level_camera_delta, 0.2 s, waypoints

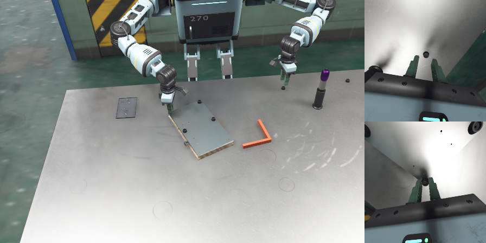R -148 1228 1306, 0 100 0, -16 0 -99, 18. L 418 1229 1470, -1 100 -1, -19 1 98, 32. Base. Camera 1287, -5 71 70, 100 8 0

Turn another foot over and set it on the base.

R502504500500500500498 L500500500 B500500500
